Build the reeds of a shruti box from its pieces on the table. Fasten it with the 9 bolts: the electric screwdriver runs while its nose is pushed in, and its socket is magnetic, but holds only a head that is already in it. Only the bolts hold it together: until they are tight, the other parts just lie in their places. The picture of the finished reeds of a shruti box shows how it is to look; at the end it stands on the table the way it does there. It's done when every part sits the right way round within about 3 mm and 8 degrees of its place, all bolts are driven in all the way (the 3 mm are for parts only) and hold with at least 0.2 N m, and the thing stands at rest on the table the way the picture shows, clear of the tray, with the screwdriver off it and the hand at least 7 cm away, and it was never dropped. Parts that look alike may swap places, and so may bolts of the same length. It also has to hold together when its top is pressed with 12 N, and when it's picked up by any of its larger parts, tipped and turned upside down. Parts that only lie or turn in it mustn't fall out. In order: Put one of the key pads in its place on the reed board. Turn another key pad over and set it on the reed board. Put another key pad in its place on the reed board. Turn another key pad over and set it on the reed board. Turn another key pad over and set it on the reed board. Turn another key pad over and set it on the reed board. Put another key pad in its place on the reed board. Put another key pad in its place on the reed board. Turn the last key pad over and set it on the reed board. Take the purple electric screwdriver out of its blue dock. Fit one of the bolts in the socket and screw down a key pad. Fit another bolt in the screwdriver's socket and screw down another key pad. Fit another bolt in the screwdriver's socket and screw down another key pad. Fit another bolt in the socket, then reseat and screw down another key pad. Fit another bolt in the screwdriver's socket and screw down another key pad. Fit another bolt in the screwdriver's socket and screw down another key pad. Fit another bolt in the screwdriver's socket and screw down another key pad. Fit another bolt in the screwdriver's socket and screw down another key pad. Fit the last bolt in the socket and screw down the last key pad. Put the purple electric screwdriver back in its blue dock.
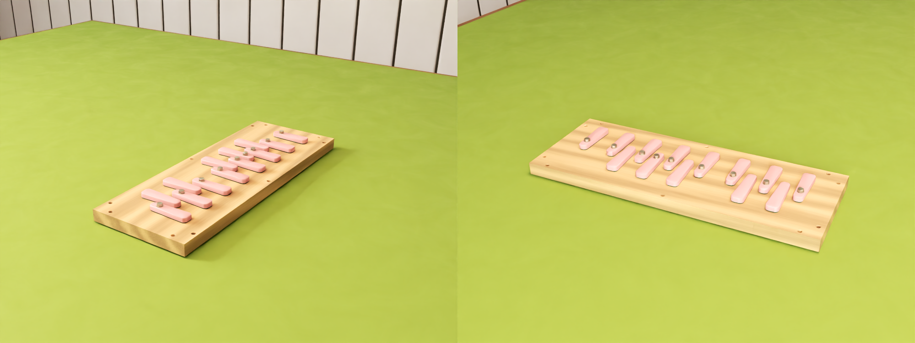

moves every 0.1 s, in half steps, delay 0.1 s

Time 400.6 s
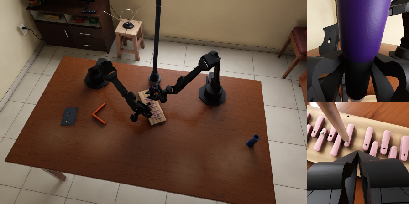C557 R497842457546582533564496423000 L489799462404495474474505596029

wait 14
L499480502
L501476503
L501472503
L501466503
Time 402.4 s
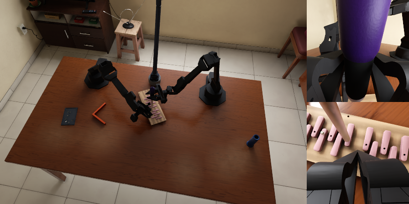C557 R497842457546582533564496423000 L490800462404494473473505596029

L501464503
hold
hold
hold
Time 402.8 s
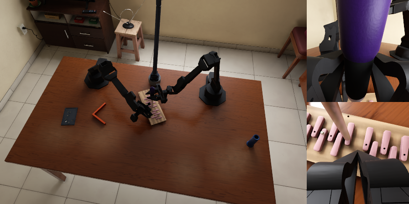C557 R497842457546582533564496423000 L490800462404496474473505596029

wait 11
L499462502
L496464502
L494468501
L493470503
L492470502
hold
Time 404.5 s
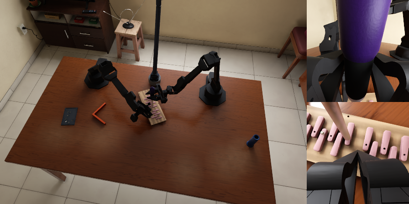C557 R498842457546582533564496423000 L490800462404496473473505596029

hold
hold
hold
hold
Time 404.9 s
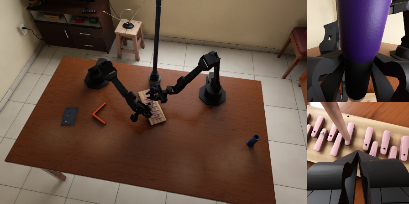C557 R498842457546582533564496423000 L489800462404496473473504596029

hold
hold
hold
hold
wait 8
